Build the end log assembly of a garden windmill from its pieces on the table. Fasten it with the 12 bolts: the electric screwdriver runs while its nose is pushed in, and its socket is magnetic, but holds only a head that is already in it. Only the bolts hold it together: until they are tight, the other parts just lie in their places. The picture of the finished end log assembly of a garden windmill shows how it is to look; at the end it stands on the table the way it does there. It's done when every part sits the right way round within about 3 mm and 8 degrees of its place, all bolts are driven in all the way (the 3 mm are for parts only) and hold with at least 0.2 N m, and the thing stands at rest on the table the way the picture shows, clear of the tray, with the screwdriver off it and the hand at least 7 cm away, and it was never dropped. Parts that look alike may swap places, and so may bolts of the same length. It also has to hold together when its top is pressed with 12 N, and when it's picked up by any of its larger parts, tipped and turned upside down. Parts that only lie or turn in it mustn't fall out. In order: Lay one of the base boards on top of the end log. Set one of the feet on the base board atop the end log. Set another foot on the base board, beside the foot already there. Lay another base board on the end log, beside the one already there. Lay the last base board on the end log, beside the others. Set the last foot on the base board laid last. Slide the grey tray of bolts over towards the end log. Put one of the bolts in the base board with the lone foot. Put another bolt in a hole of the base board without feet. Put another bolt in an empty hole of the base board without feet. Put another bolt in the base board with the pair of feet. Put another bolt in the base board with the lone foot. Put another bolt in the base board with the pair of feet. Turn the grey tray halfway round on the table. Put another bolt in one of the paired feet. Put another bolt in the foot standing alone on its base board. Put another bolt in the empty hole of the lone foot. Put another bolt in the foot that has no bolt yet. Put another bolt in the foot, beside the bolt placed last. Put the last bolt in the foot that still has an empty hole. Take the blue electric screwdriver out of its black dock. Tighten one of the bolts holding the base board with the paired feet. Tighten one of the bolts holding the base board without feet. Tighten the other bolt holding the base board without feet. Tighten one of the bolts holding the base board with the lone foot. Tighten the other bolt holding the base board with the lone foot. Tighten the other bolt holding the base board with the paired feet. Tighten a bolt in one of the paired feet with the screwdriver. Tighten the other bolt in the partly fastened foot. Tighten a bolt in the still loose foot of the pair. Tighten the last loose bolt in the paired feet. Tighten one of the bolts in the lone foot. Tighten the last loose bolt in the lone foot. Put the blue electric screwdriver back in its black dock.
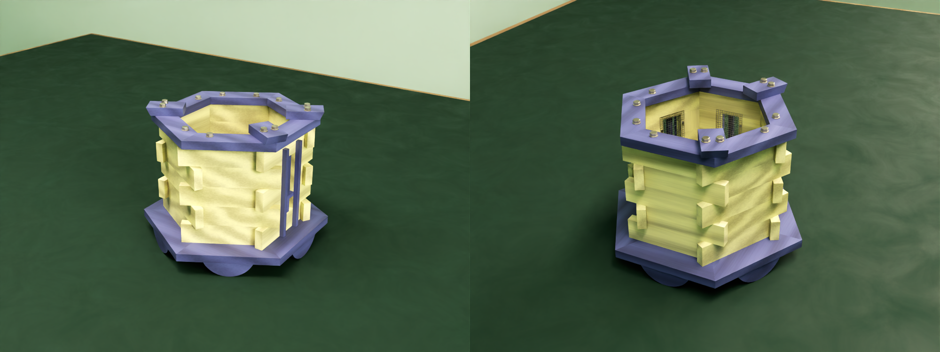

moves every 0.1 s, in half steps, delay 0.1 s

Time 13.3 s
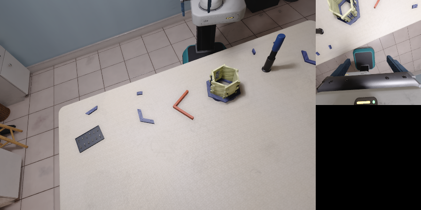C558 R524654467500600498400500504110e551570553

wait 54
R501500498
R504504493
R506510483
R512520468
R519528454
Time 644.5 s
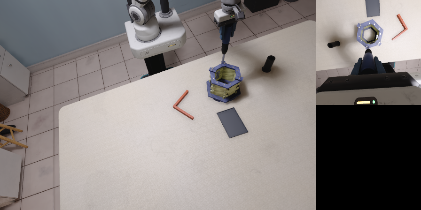C558 R553658424501600495403500477034e482561474

hold
hold
hold
hold
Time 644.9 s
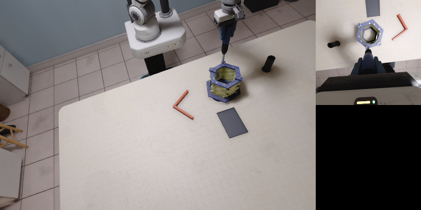C558 R553658424501600495403500476034e482561474

hold
hold
R497506501501500498500
R493494501500500496500
R490492502498500495500
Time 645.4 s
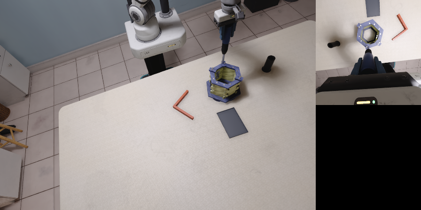C558 R553658424502600495403501476034e480560475

R489498503498500495500
R486500502499500493500
R483500502498500490500
R478502504499500488500
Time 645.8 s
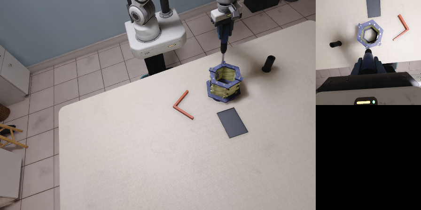C558 R550657424508600494403506476034e475558477

R478502504497500487500
R475502505498502486500
R472504506497502485500
R472504506497500485500
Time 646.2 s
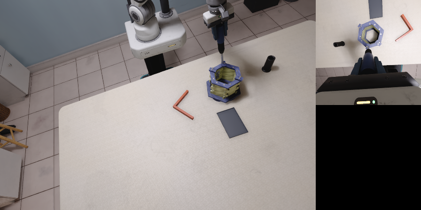C558 R545657425519598492404517476034e467556482

R475504505498500486500
R478506504497500487500
R478506504497500487500
R479506505497500487500
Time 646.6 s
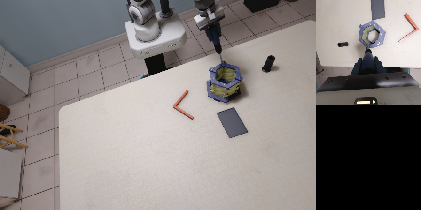C558 R540658426531594490407528476034e461555486

R480506503499500488500
R483506502498500490500
R487504503497500492500
R493500501498500495500
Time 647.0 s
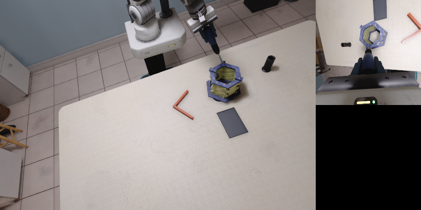C558 R536660427541591488410537475034e457554489

R498492499
R504482497499500502500
R511474497500500504500
R516474495502500510500
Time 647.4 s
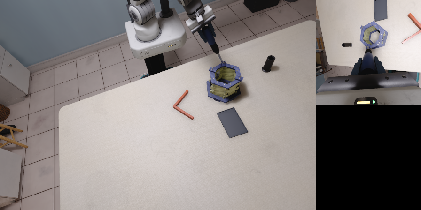C558 R536658427540591488410537475034e457554489

R516482490503500515500
R511486483503500520500
R507486477504500522500
R505488473505500525500
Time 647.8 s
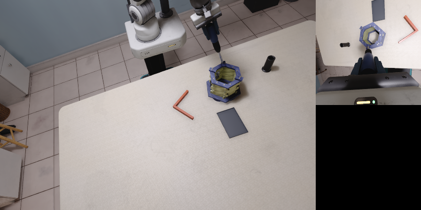C558 R539654424528595490406525476034e462555485

R504492471506500528500
R503494472504500527500
R503496477504500522500
R501496485502500517500
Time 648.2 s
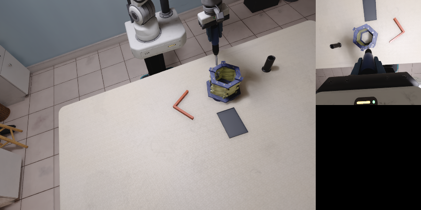C558 R540653418508599494403507476034e471557477

R498498490501500512500
R497498496502500505500
hold
hold
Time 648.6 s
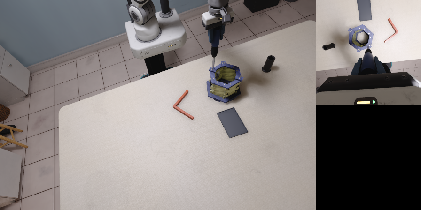C558 R540653416501600496403500476034e474558475

hold
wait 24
R500502500
R500506500
R499506502
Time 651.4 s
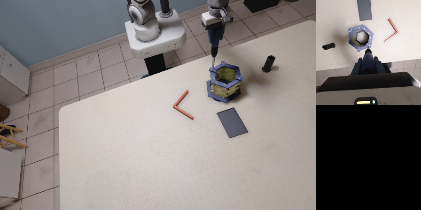C558 R540654416501600496403500476034e474558475

R499504502
R499504502
R500504500
R500504500
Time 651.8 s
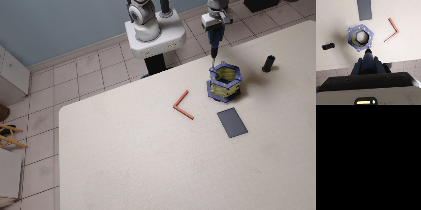C558 R540655416501600496403500476034e474559475

R500506500
R500506500
R500506500
R500506500
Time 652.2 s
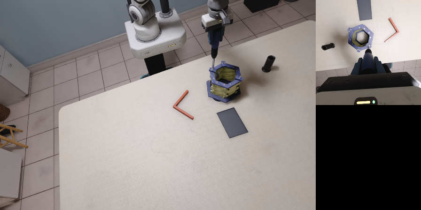C558 R540656416501600496403500476034e474559474

hold
R500506500
hold
hold
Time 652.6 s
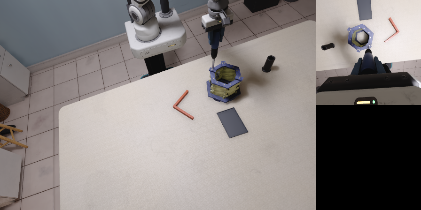C558 R540656416501600496403500476034e475559474

hold
hold
hold
hold
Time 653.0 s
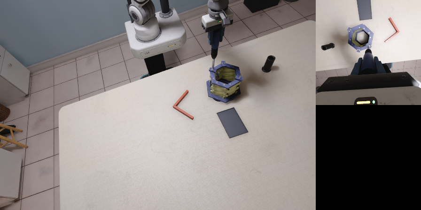C558 R540656416501600496403500476034e475559474

hold
hold
hold
hold
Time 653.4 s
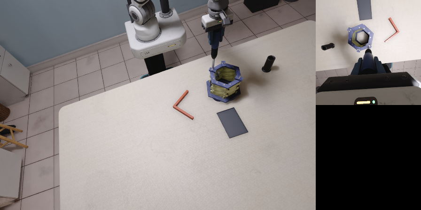C558 R540656416501600496403500476034e475559474

hold
hold
hold
hold
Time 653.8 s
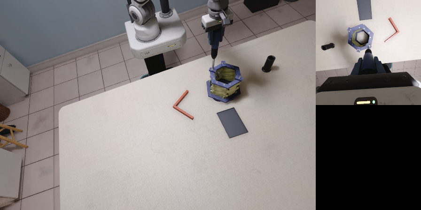C558 R540656416501600496403500476034e475559474

hold
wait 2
R500506500
R498510499
hold
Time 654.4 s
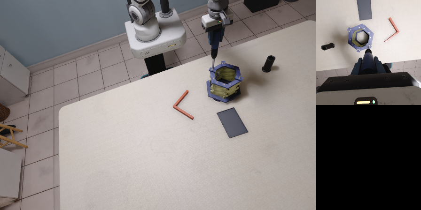C558 R540656416501600496403500476034e475559474

hold
R500506500
hold
R500508500
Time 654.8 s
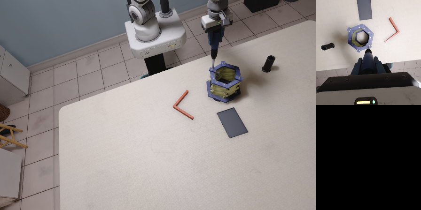C558 R540657416501600496403500476034e475559474

hold
hold
hold
hold
